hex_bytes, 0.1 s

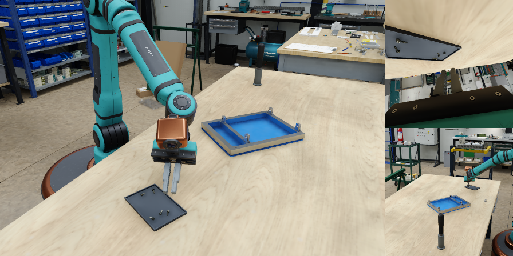R -53 451 580, -10 58 -81, 99 1 -11, 10. Base. Camera 518, 0 44 90, 100 0 0

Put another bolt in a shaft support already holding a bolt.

7E98018138247DE81CE8B800800800
